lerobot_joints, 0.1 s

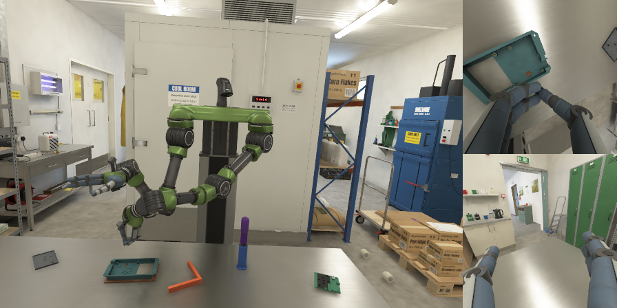R joints 26 15 126 37 -61 68, 647 -451 1151, 83 -55 -5, -55 -83 4, 126, tips 0 -75 145, 12 74 147, -12 74 147. L joints -43 52 45 55 -77 107, 510 -361 888, -13 -28 -95, -38 -87 31, 0, tips 0 7 144, 12 -7 146, -12 -6 146. Torso joints 534. Base. Camera 1473 0 1433, -98 5 -17, 4 100 6
{"right_j1.pos": 25.6, "right_j2.pos": 14.9, "right_j3.pos": 126.4, "right_j4.pos": 37.0, "right_j5.pos": -61.2, "right_j6.pos": 68.1, "right_grip.pos": 100, "right_thumb_x.pos": 0.0, "right_thumb_y.pos": -74.8, "right_thumb_z.pos": 145.4, "right_index_x.pos": 11.5, "right_index_y.pos": 74.1, "right_index_z.pos": 146.8, "right_middle_x.pos": -11.5, "right_middle_y.pos": 74.1, "right_middle_z.pos": 146.9, "left_j1.pos": -43.3, "left_j2.pos": 52.3, "left_j3.pos": 44.7, "left_j4.pos": 55.0, "left_j5.pos": -77.4, "left_j6.pos": 106.7, "left_grip.pos": 0, "left_thumb_x.pos": 0.0, "left_thumb_y.pos": 6.7, "left_thumb_z.pos": 144.2, "left_index_x.pos": 11.5, "left_index_y.pos": -6.6, "left_index_z.pos": 145.9, "left_middle_x.pos": -11.5, "left_middle_y.pos": -5.5, "left_middle_z.pos": 145.9, "t1.pos": 533.8, "forward.pos": 0.0, "left.pos": 0.0, "turn_left.pos": 0.0}

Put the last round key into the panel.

{"right_j1.pos": 25.5, "right_j2.pos": 14.0, "right_j3.pos": 126.0, "right_j4.pos": 37.3, "right_j5.pos": -60.2, "right_j6.pos": 67.2, "right_grip.pos": 100, "right_thumb_x.pos": 0.0, "right_thumb_y.pos": -75.2, "right_thumb_z.pos": 145.7, "right_index_x.pos": 11.5, "right_index_y.pos": 74.0, "right_index_z.pos": 146.9, "right_middle_x.pos": -11.5, "right_middle_y.pos": 74.1, "right_middle_z.pos": 146.9, "left_j1.pos": -43.3, "left_j2.pos": 52.4, "left_j3.pos": 43.1, "left_j4.pos": 55.2, "left_j5.pos": -76.6, "left_j6.pos": 105.5, "left_grip.pos": 0, "left_thumb_x.pos": 0.0, "left_thumb_y.pos": 4.6, "left_thumb_z.pos": 143.3, "left_index_x.pos": 11.5, "left_index_y.pos": -4.1, "left_index_z.pos": 144.9, "left_middle_x.pos": -11.5, "left_middle_y.pos": -4.4, "left_middle_z.pos": 145.5, "t1.pos": 506.6, "forward.pos": 0.0, "left.pos": 0.0, "turn_left.pos": 0.0}
